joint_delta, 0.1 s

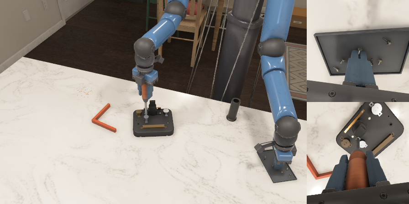R joints -24 24 71 0 -95 9, 537 -12 933, 1 0 -100, -26 97 0, 32. L joints 48 9 63 -10 -72 87, 313 528 777, -11 12 -99, -74 -67 0, 2. Torso joints 816. Base. Camera 1082 658 1674, -49 -55 -68, -75 66 0

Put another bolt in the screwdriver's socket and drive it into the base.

R500499496502507500468 L499503493499503502499 B500500500
